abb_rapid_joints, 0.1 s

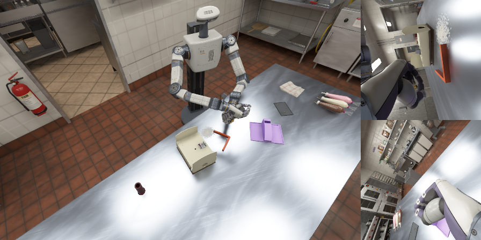R joints 67 24 -60 67 107 -28 56, 736 19 274, -2 100 -5, 97 1 -25, 0, tips 15 30 122, 20 38 120, 5 36 119, -10 39 73, -22 38 72. L joints 41 11 -47 84 30 -33 -57, 686 -63 99, 87 -7 -49, -1 99 -16, 0, tips 17 -39 106, 19 -52 108, 7 -43 70, -9 -40 63, -22 -39 56. Torso joints 629. Base. Camera 1346 -597 1075, -64 17 -75, 32 94 -7
T_ROB_R: MoveAbsJ [67.2,23.9,-60.3,67.2,106.5,-27.9,55.8], vmax, fine, tool0;
T_ROB_R: g_MoveTo 0.0;
T_ROB_R: Set_thumb [14.7,30.4,122.5];
T_ROB_R: Set_index [20.3,38.0,120.5];
T_ROB_R: Set_middle [4.6,36.0,119.3];
T_ROB_R: Set_ring [-9.9,38.8,73.4];
T_ROB_R: Set_little [-22.0,37.5,71.6];
T_ROB_L: MoveAbsJ [40.7,10.8,-47.2,84.5,30.1,-32.9,-57.3], vmax, fine, tool0;
T_ROB_L: g_MoveTo 0.0;
T_ROB_L: Set_thumb [17.4,-39.4,105.9];
T_ROB_L: Set_index [19.0,-52.4,107.9];
T_ROB_L: Set_middle [6.7,-43.3,70.3];
T_ROB_L: Set_ring [-9.5,-40.2,62.7];
T_ROB_L: Set_little [-21.6,-39.4,56.5];
Set_torso [628.6];
Set_base [0.0,0.0,0.0];

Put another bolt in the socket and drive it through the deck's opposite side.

T_ROB_R: MoveAbsJ [67.4,24.1,-60.5,67.2,106.3,-28.1,56.2], vmax, fine, tool0;
T_ROB_R: Set_thumb [18.7,47.3,117.4];
T_ROB_R: Set_index [14.9,24.9,111.2];
T_ROB_R: Set_middle [4.0,32.9,117.0];
T_ROB_R: Set_ring [-10.1,39.9,65.7];
T_ROB_R: Set_little [-21.5,39.5,59.3];
T_ROB_L: MoveAbsJ [40.6,10.8,-47.2,84.6,30.0,-32.9,-57.3], vmax, fine, tool0;
T_ROB_L: Set_thumb [17.5,-40.3,105.7];
T_ROB_L: Set_index [19.0,-50.6,106.9];
T_ROB_L: Set_middle [6.6,-43.3,70.8];
T_ROB_L: Set_ring [-9.5,-40.3,62.7];
T_ROB_L: Set_little [-21.5,-39.4,56.3];
Set_base [0.1,-0.2,0.0];
